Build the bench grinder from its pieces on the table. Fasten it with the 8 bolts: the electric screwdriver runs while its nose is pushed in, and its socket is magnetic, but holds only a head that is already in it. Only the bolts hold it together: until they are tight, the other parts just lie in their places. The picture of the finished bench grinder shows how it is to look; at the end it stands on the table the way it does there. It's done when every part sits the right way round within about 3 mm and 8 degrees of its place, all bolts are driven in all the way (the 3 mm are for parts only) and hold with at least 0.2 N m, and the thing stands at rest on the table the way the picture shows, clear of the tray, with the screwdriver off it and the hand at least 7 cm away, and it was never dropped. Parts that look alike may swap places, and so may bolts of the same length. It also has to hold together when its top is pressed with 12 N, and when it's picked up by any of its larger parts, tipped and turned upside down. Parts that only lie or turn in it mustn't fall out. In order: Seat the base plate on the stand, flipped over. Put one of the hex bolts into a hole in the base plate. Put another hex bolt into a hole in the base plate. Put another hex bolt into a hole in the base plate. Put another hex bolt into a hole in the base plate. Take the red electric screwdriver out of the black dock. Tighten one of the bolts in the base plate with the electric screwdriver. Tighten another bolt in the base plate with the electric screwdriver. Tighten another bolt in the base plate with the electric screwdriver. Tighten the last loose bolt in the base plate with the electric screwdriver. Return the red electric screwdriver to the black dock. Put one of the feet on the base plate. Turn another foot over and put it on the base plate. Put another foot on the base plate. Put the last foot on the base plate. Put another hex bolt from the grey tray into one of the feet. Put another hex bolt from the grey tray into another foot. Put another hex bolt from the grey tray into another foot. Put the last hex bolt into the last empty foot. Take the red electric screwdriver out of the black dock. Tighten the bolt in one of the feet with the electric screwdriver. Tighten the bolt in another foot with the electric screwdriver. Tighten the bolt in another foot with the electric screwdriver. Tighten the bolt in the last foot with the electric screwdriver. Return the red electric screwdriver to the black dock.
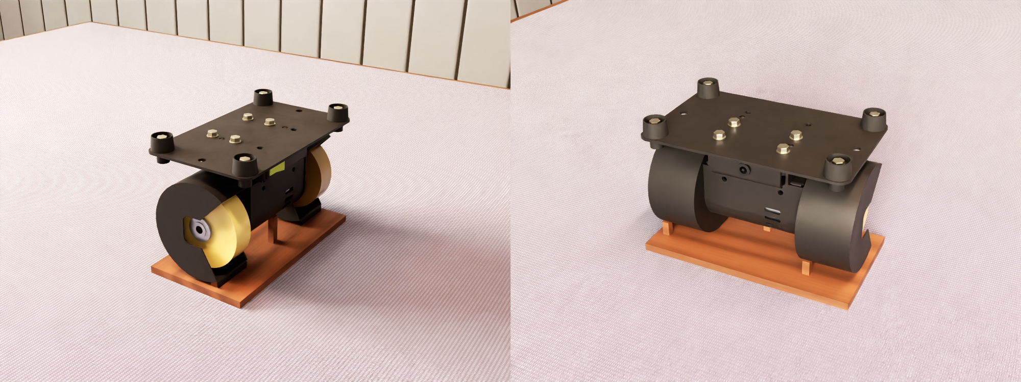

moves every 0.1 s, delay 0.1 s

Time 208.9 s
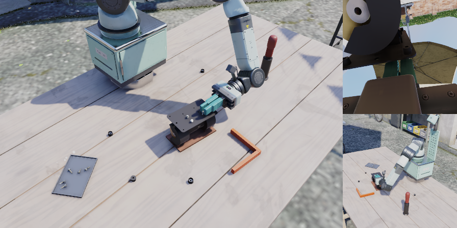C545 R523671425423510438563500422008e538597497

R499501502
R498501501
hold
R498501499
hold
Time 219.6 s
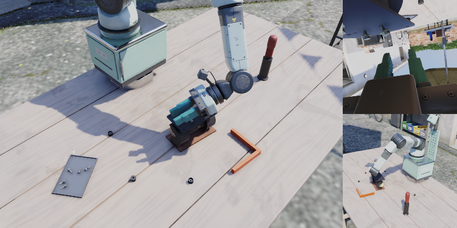C545 R495666410413543475528500404030e523575468

R461503484502515487500
R461503485501515487500
R460504486501515487500
R460506487500515487500
R460507488499515487500
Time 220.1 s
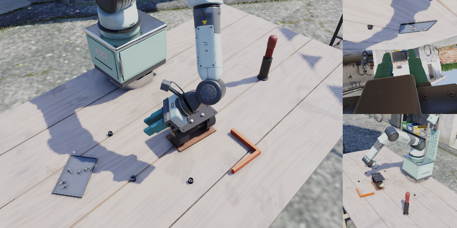C545 R474668402423564500499500400030e506567451

R463508489498514488500
R464508490498513489500
R463509491498514489500
R463510492497514488500
R465511492496513489500
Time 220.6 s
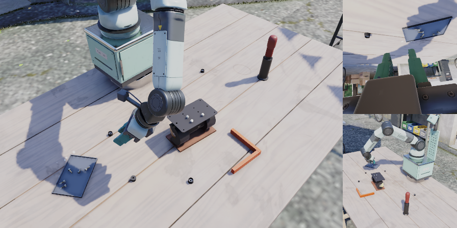C545 R454672396441579516473500404030e487564438

R463511493495514489500
R462512493495514489500
R462513494495514489500
R461514494494514489500
R460515495493514490500
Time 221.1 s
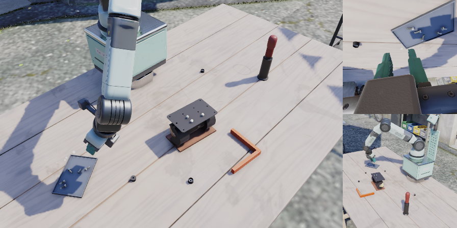C545 R434679392463591521450500414030e464564430

R462516496492514491500
R466515497493513492500
R471512497494510493500
R478509497495508494500
R487506498496505496500
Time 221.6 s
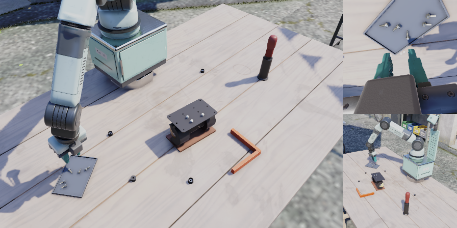C545 R416686389482597517432500427030e444566427

R492503500
R497502500499501500500
hold
R500500500
hold
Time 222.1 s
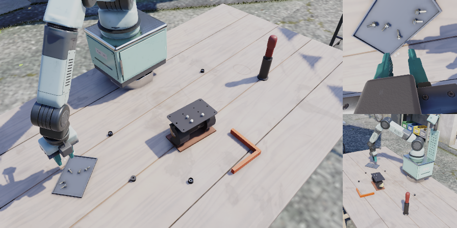C545 R413688389485598514429499430030e442566427

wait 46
R500501500500500500484
R500505500
R499511500
R499518500
R499521499
R499516499
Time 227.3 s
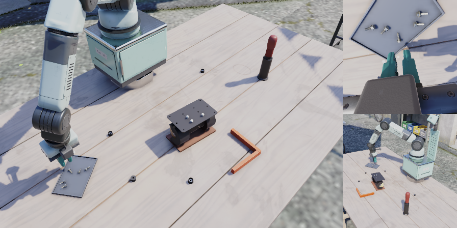C545 R413693389485598515429499430014e441571425

R499511499
R500506500
R500503500
hold
hold
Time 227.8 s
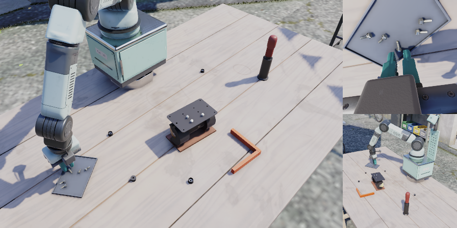C545 R413698389485598514429499430014e441574424

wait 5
R500502500
R501503500
R501504500
R500504500
R500505500
